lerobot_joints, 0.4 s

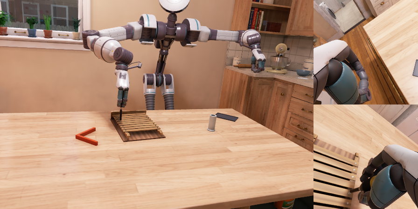R joints 88 64 -75 89 58 -64 39, 774 -489 153, -16 -6 -98, 97 -18 -15, 21, tips 22 39 152, 33 80 154, 9 81 154. L joints 90 91 -70 121 69 -57 36, 598 481 305, 0 0 -100, -100 0 0, 0, tips 24 -50 133, 28 -64 135, 9 -54 88. Torso joints 490. Base. Camera 2050 -702 539, -91 30 -29, 29 96 8
{"right_j1.pos": 87.5, "right_j2.pos": 63.8, "right_j3.pos": -74.6, "right_j4.pos": 89.2, "right_j5.pos": 57.7, "right_j6.pos": -63.6, "right_j7.pos": 39.1, "right_grip.pos": 17, "right_thumb_x.pos": 22.4, "right_thumb_y.pos": 39.5, "right_thumb_z.pos": 152.3, "right_index_x.pos": 33.3, "right_index_y.pos": 80.2, "right_index_z.pos": 153.9, "right_middle_x.pos": 8.6, "right_middle_y.pos": 80.9, "right_middle_z.pos": 153.9, "left_j1.pos": 90.0, "left_j2.pos": 91.3, "left_j3.pos": -70.1, "left_j4.pos": 120.9, "left_j5.pos": 68.7, "left_j6.pos": -56.8, "left_j7.pos": 36.2, "left_grip.pos": 0, "left_thumb_x.pos": 24.3, "left_thumb_y.pos": -49.6, "left_thumb_z.pos": 133.1, "left_index_x.pos": 28.0, "left_index_y.pos": -64.0, "left_index_z.pos": 134.8, "left_middle_x.pos": 9.0, "left_middle_y.pos": -54.4, "left_middle_z.pos": 88.2, "t1.pos": 490.2, "forward.pos": 0.0, "left.pos": 0.0, "turn_left.pos": 0.0}

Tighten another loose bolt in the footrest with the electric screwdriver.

{"right_j1.pos": 86.9, "right_j2.pos": 62.2, "right_j3.pos": -73.9, "right_j4.pos": 89.3, "right_j5.pos": 52.7, "right_j6.pos": -70.7, "right_j7.pos": 54.7, "right_grip.pos": 5, "right_thumb_x.pos": 23.8, "right_thumb_y.pos": 62.2, "right_thumb_z.pos": 144.4, "right_index_x.pos": 31.9, "right_index_y.pos": 71.8, "right_index_z.pos": 152.1, "right_middle_x.pos": 8.8, "right_middle_y.pos": 68.1, "right_middle_z.pos": 148.7, "left_j1.pos": 90.0, "left_j2.pos": 91.4, "left_j3.pos": -70.1, "left_j4.pos": 121.0, "left_j5.pos": 68.7, "left_j6.pos": -56.7, "left_j7.pos": 36.2, "left_grip.pos": 0, "left_thumb_x.pos": 24.5, "left_thumb_y.pos": -50.5, "left_thumb_z.pos": 132.7, "left_index_x.pos": 28.0, "left_index_y.pos": -63.8, "left_index_z.pos": 134.0, "left_middle_x.pos": 9.0, "left_middle_y.pos": -54.4, "left_middle_z.pos": 88.3, "t1.pos": 490.1, "forward.pos": 0.0, "left.pos": 0.0, "turn_left.pos": 0.0}
